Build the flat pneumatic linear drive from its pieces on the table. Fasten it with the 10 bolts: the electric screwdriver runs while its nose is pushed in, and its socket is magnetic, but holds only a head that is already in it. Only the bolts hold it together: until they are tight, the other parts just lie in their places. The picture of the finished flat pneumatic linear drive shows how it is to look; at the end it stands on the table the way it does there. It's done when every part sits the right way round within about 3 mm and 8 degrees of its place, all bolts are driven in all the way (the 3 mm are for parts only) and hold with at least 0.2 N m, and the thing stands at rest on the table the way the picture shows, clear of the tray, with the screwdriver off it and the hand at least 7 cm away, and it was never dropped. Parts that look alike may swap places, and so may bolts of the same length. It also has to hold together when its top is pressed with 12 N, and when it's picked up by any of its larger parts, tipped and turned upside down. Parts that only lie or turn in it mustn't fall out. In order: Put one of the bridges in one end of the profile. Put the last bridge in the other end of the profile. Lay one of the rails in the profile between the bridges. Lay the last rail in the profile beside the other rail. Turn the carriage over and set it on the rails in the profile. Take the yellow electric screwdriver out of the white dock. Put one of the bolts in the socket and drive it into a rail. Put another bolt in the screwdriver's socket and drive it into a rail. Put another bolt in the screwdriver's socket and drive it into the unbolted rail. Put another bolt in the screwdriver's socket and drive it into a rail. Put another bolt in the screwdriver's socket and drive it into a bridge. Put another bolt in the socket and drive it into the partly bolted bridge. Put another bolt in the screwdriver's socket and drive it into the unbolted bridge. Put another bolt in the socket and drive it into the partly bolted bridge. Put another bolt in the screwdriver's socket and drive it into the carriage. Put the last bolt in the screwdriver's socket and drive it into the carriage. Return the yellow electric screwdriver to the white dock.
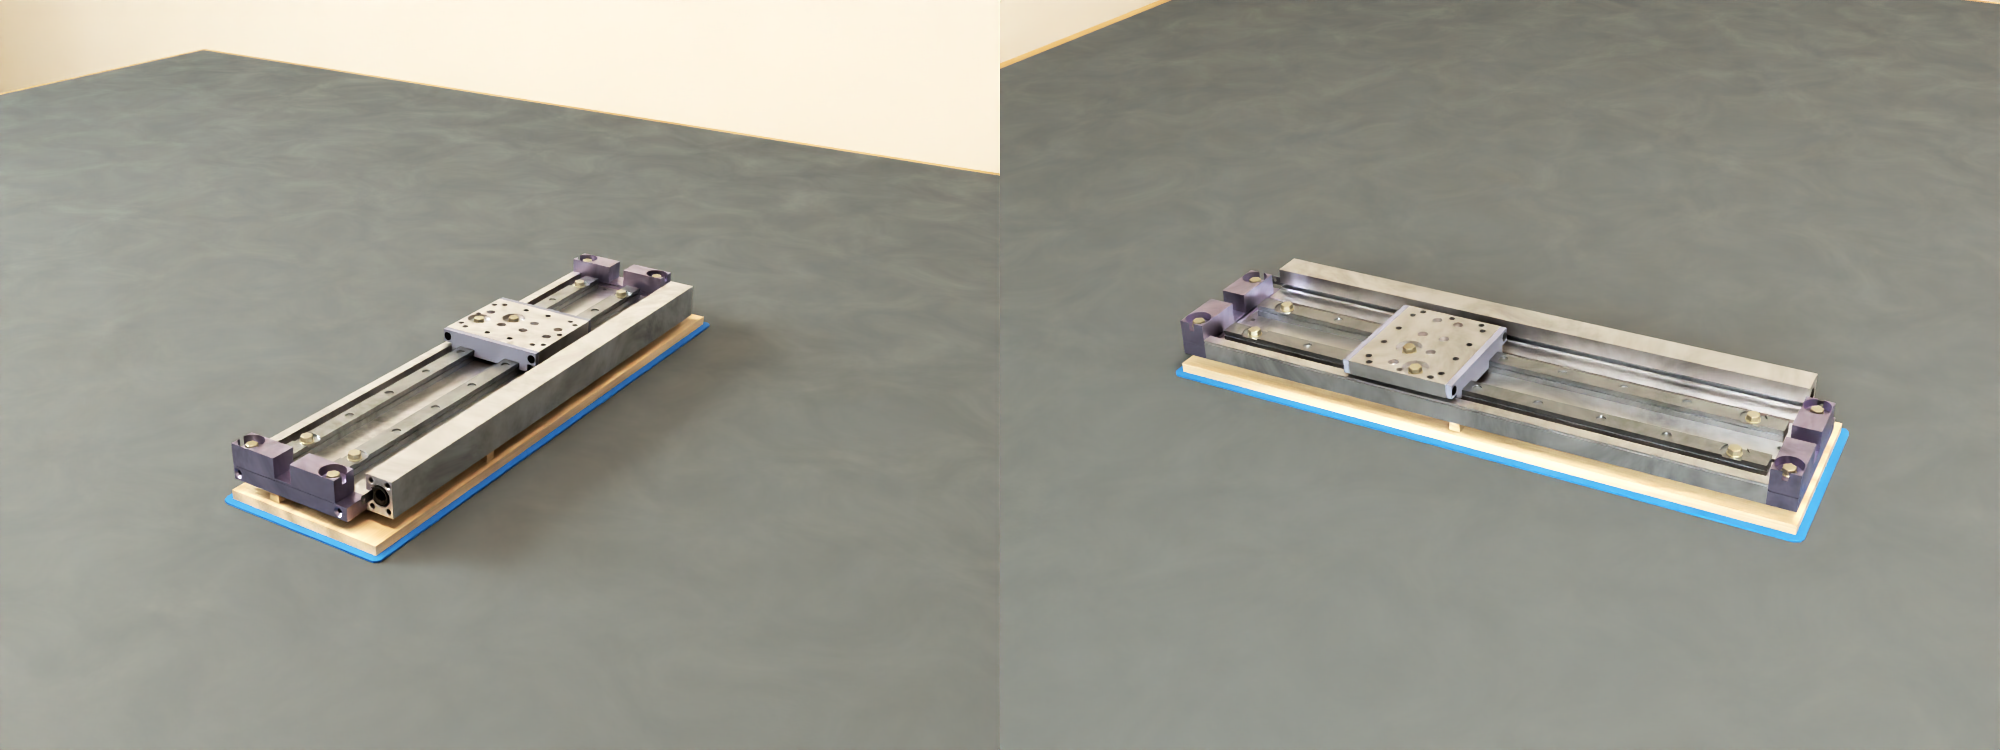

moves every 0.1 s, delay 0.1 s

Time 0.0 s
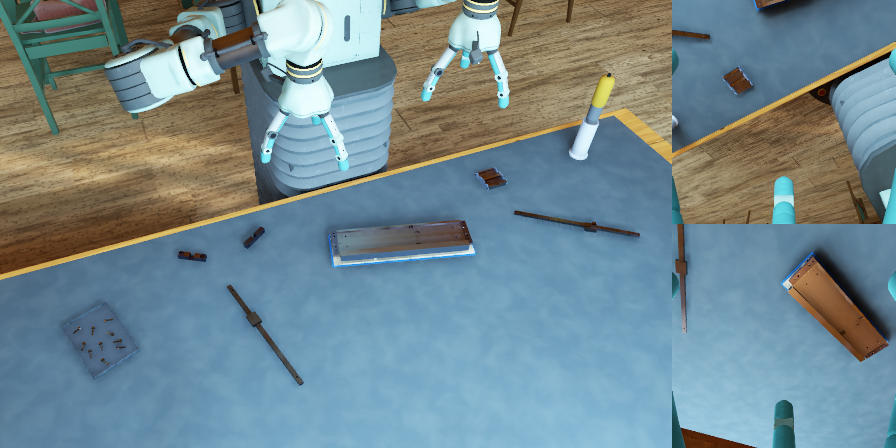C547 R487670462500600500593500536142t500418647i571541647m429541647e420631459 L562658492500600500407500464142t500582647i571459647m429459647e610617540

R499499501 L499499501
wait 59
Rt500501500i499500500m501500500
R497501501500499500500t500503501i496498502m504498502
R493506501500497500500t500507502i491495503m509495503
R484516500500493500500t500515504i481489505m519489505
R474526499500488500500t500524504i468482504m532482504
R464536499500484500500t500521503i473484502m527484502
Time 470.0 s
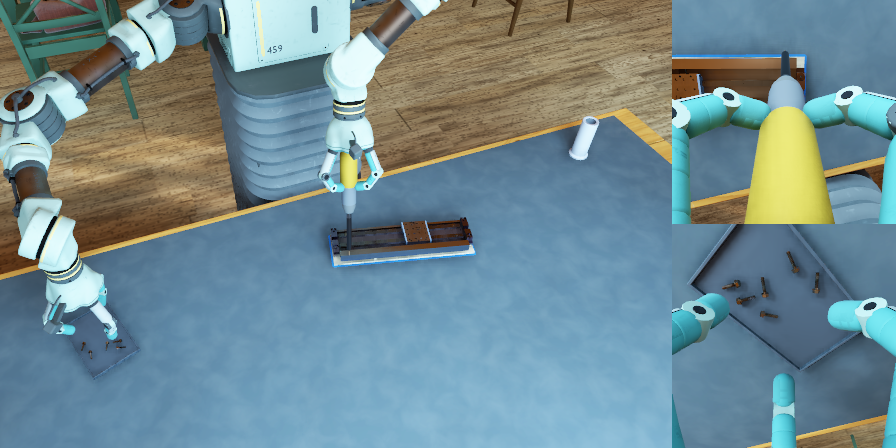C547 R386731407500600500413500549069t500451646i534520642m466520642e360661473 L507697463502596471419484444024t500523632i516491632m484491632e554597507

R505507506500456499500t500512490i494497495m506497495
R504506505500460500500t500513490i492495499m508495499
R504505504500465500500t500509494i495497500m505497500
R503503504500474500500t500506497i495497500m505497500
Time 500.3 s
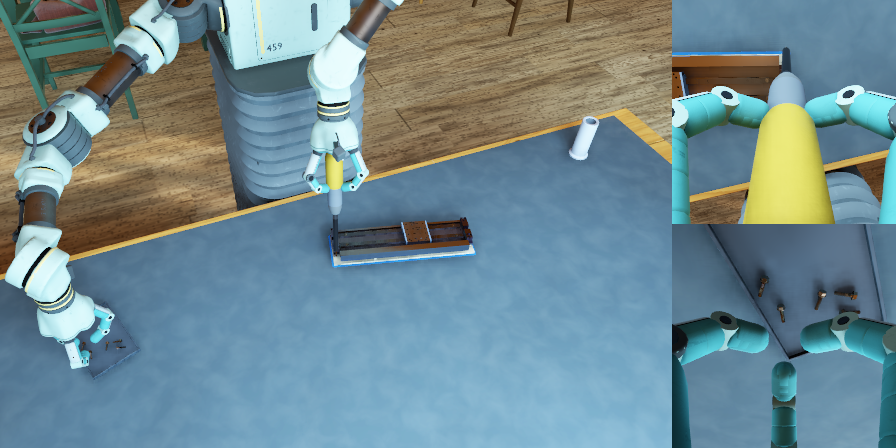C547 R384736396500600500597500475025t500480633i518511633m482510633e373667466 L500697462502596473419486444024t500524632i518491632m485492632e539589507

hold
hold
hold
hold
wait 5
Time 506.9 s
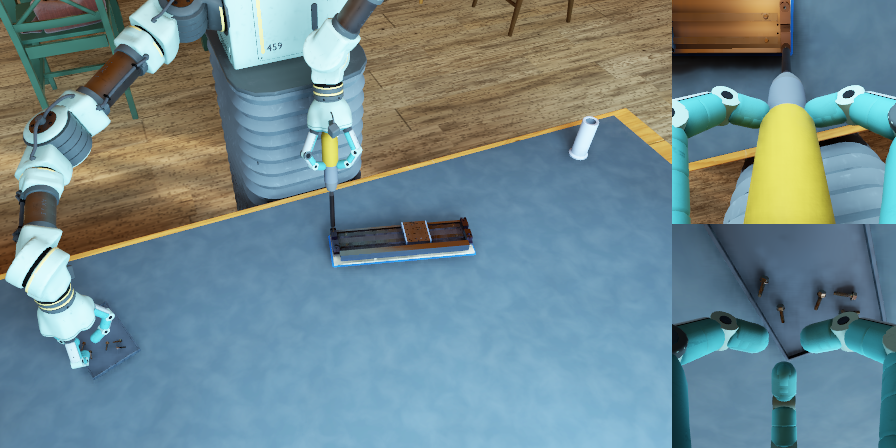C547 R384736396500600500597500475025t500480633i518511633m482510633e373667466 L497702484503596472419486443024t500524632i518491632m485492632e535587507

L504498504
hold
L502499503
L501498498503500501500
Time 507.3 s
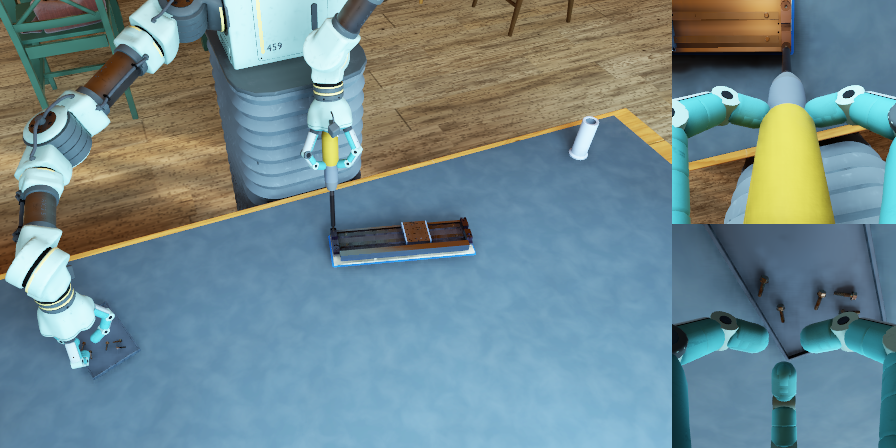C547 R384736396500600500597500475025t500480633i518511633m482510633e373667466 L498702485503596472419486443024t500524632i518491632m485492632e535587507

L501497491507500501500
L502496486510500501500
L502496485511500501500
L502497485511500502500
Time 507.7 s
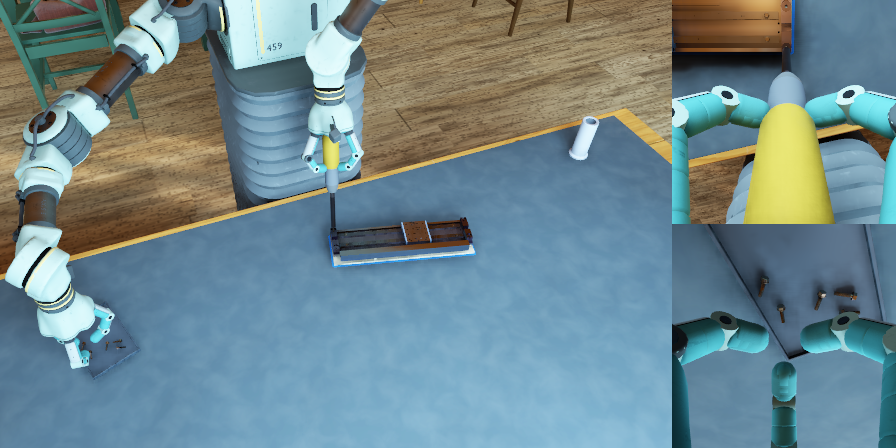C547 R384736396500600500597500475025t500480633i518511633m482510633e373667466 L498702482503598479419490442024t500524632i518491632m485492632e536587507

L502498485511500502500
L502499485511500502500
L502498485511500501500
L502498490508500501500
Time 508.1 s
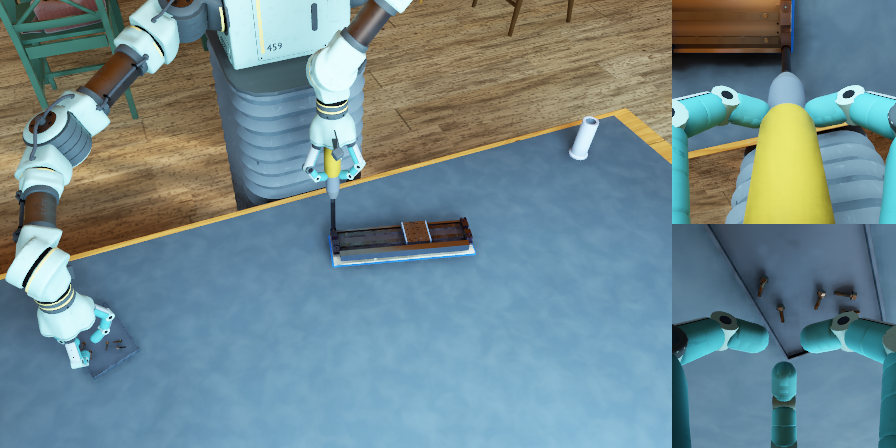C547 R384736396500600500597500475025t500480633i518511633m482510633e373667466 L499702476501600493419496441024t500524632i518491632m485492632e542593505

L501498495
hold
hold
hold
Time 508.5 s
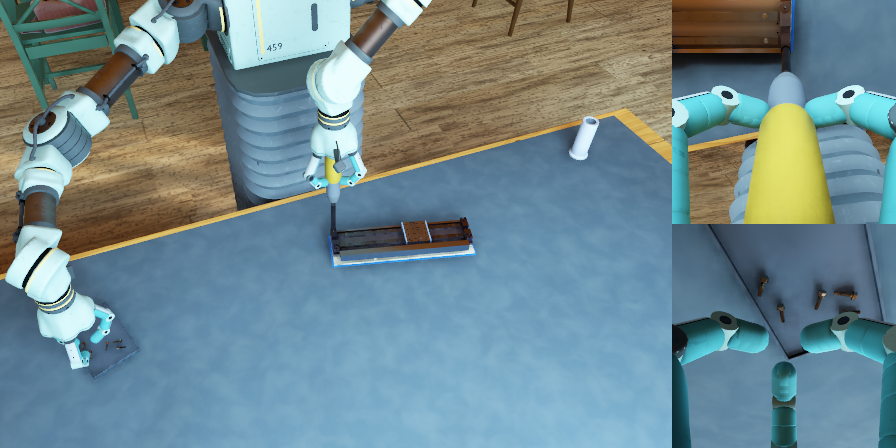C547 R384736396500600500597500475025t500480633i518511633m482510633e373667466 L499702473500600500419500441024t500524632i518491632m485492632e544597503

hold
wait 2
L500500502
L500502502
L500503502
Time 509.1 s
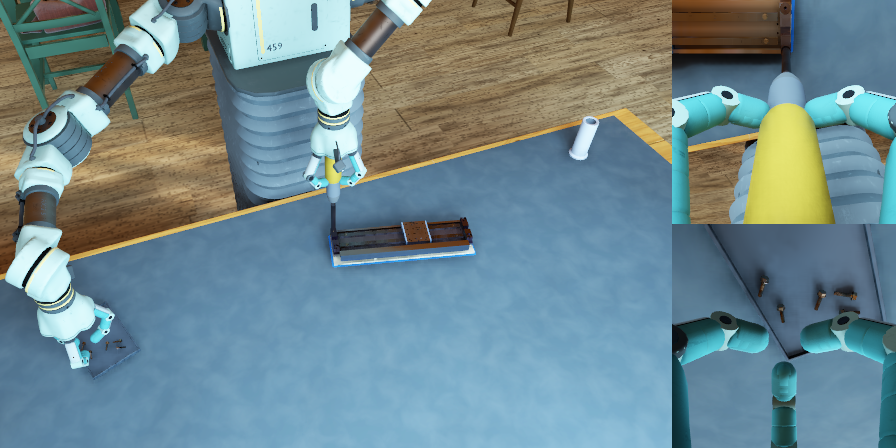C547 R384736396500600500597500475025t500480633i518511633m482510633e373667466 L499702473500600500419500441024t500524632i518491632m485492632e544597503

L501504502i481518481
hold
hold
L501503502
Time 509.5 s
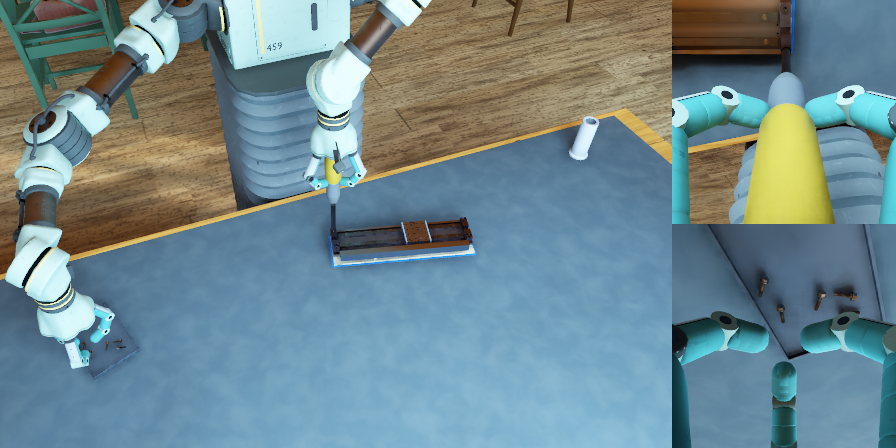C547 R384736396500600500597500475025t500480633i518511633m482510633e373667466 L499703473500600499419500441024t500524632i518491632m485492632e544597503

hold
L500503502
L500503502
hold
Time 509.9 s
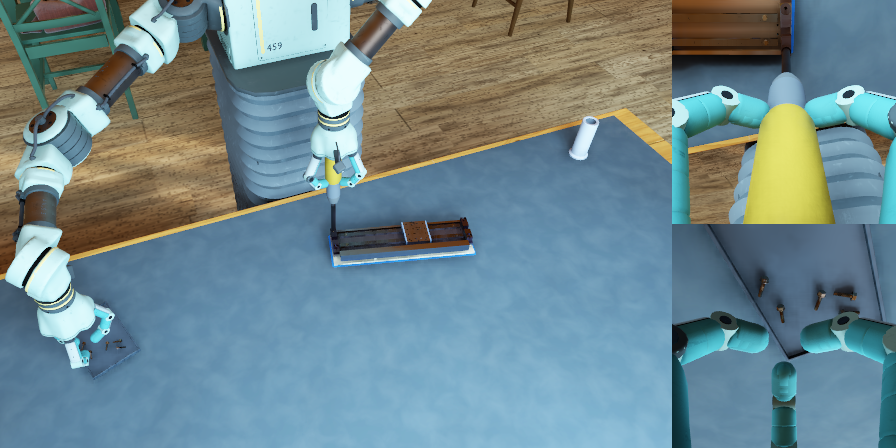C547 R384736396500600500597500475025t500480633i518511633m482510633e373667466 L499703473500600499419500441024t500524632i518491632m485492632e544597503

hold
hold
L501503502i481518480
hold
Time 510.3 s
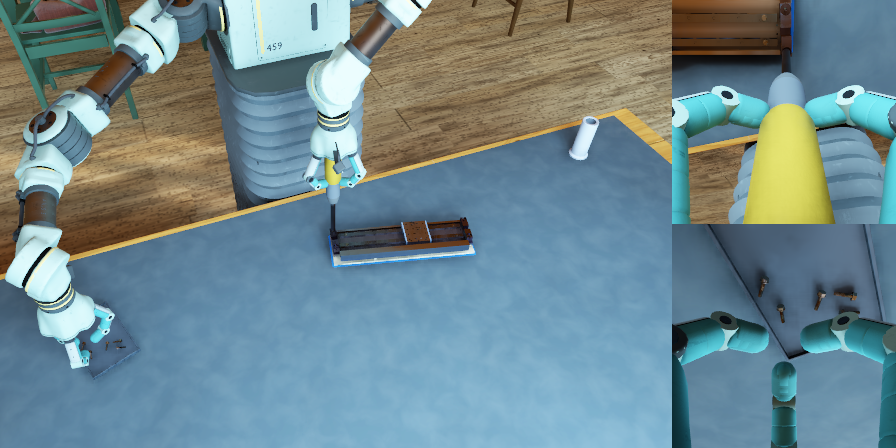C547 R384736396500600500597500475025t500480633i518511633m482510633e373667466 L499703473500600499419500441024t500524632i518491632m485492632e544597503

Le511516494
R500500501i499499500 Li481518481
R500505501 L501504502i482517481
R500511501t500501499i499499499m501499499 Li481518480
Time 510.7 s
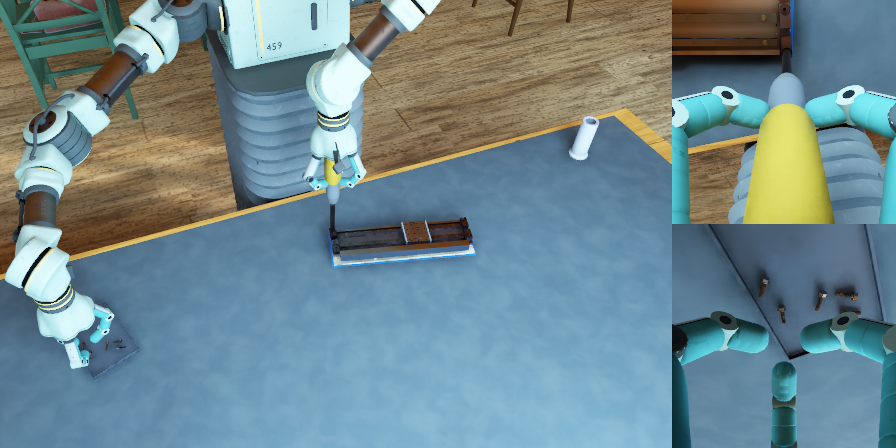C547 R383736396500600500597500475025t500480633i517510633m482510633e373667465 L499703473500600499419499441024t500524632i517491632m485493632e547600502

R499517501t500503499i497498498m504498498 Lt500485490i479511483m519509484
R499519501t500506497i493496496m507496496
R500517501t500507496i491495494m509495494
R500513501500499500500t500499501i502501502m499501502 Lt500485491
